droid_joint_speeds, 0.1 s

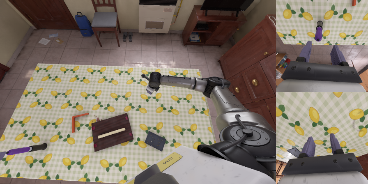R joints 32 48 -61 106 51 -83 26, 419 -262 158, 0 0 -100, 42 -91 0, 45. L joints 77 76 -98 69 95 -70 -49, 454 663 299, 0 -1 -100, -65 -76 0, 58. Torso joints 514. Base. Camera 209 -27 877, 32 -17 -93, -48 -88 0

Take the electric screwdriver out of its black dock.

[0.00, -0.01, 0.00, 0.00, 0.00, 0.00, 0.00, 0.52, -0.15, -0.14, 0.01, -0.34, 0.14, 0.12, -0.21, 0.38, 0.000, 0.000, 0.000, 0.00]
